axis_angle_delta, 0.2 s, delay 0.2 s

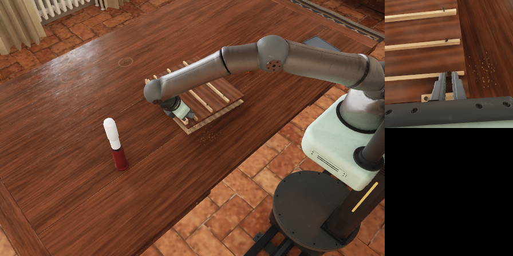R 487 391 63, -7 -56 -82, -99 11 0, 11. Base. Camera -113 934 963, 47 -43 -77, -68 -73 0

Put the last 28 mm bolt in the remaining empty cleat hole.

position: 0.0 0.5 3.0; rotation: 0.99 -0.05 -0.10 0.2
base: 0.0 0.0 0.0
